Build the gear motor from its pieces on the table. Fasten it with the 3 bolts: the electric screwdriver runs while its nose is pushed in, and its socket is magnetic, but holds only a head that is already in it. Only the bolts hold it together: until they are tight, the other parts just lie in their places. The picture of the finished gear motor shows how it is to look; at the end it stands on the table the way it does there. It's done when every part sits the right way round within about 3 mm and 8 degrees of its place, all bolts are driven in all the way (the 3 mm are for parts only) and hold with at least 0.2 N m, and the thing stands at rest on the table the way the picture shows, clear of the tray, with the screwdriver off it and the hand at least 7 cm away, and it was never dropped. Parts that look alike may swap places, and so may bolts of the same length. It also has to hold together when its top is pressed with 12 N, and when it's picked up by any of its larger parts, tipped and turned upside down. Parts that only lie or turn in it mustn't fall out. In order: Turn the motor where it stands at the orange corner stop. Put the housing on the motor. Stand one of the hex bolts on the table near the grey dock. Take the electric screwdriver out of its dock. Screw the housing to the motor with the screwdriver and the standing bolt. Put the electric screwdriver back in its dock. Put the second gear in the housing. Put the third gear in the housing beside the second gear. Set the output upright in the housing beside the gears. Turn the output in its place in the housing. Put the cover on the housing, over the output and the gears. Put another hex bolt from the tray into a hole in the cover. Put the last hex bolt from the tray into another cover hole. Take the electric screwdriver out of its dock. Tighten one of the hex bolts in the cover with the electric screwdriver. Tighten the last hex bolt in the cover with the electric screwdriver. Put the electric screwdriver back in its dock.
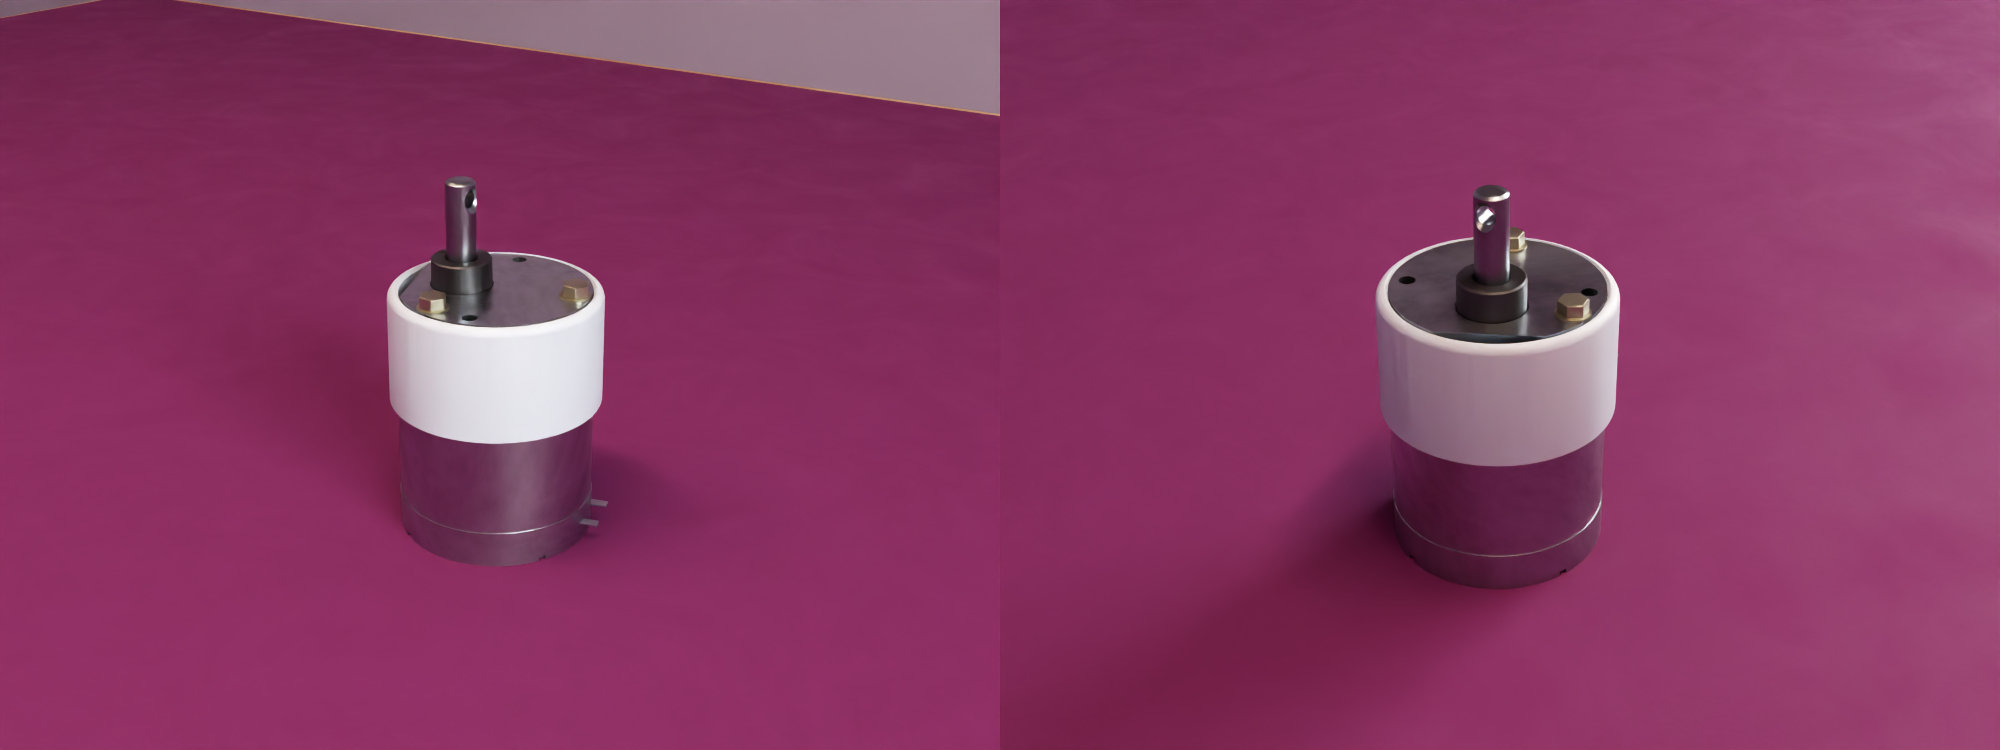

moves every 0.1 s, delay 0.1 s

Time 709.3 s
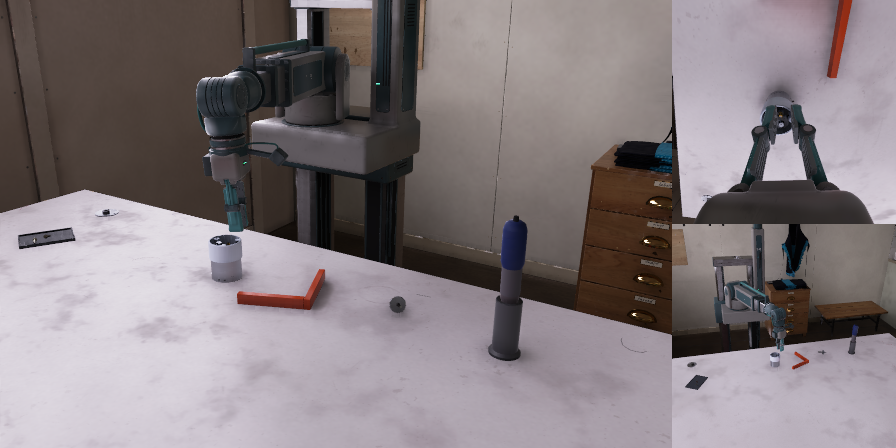C520 R461598530509600498478500402018e464542555

R546499484498521495500
R547501483498521495500
R548503483498521495500
R549505482497522495500
R550507482497522495500
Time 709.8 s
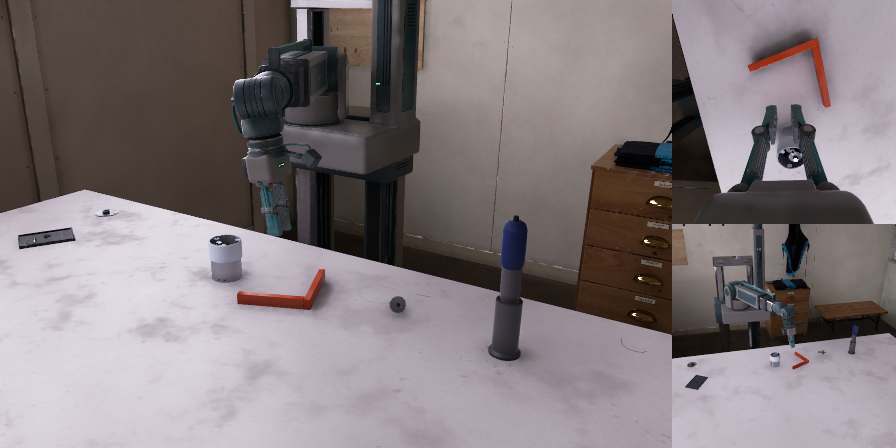C520 R481598523514599492449500414018e478543552

R550509483496522495500
R549510483496522495500
R547511484496521496500
R546512485496521496500
R544513485496521496500
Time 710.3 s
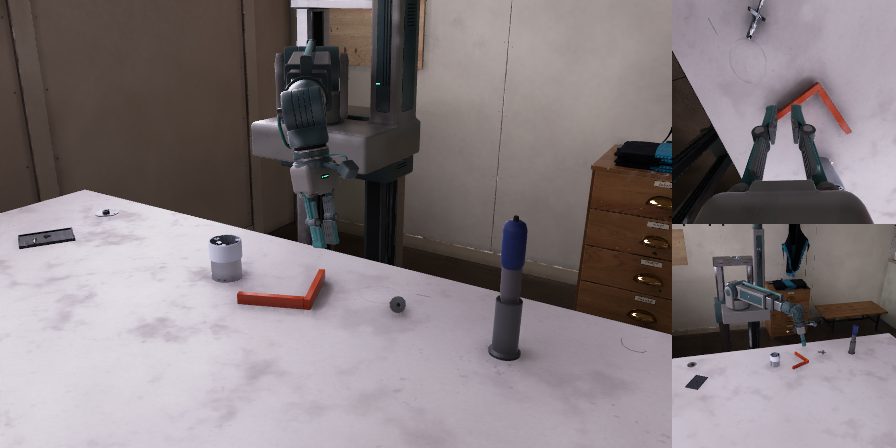C520 R502602516516597482424500435018e495547550

R543514486495522496500
R541516485495522497500
R539517486495522497500
R536519486495521498500
R530521489495521498500
